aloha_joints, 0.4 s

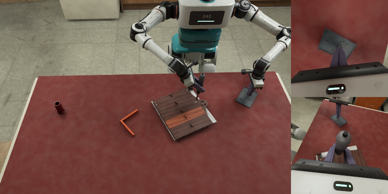R joints 98 37 -104 83 -47 58 118, 520 -48 169, -5 65 -76, 100 7 -1, 31. L joints 69 54 -78 101 -105 89 -44, 457 291 29, 0 5 -100, -100 1 0, 2. Torso joints 313. Base. Camera 1405 -359 1235, -61 -1 -79, 0 100 -2
[1.197, 0.942, -1.367, 1.764, -1.837, 1.551, -0.772, 0.02, 1.704, 0.640, -1.814, 1.446, -0.823, 1.010, 2.060, 0.24, 0.313, 0.000, 0.000, 0.000]

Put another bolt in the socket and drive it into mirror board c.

[1.185, 0.972, -1.251, 1.737, -1.634, 1.469, -0.854, 0.03, 1.706, 0.641, -1.814, 1.447, -0.822, 1.011, 2.061, 0.00, 0.313, 0.000, 0.000, 0.000]
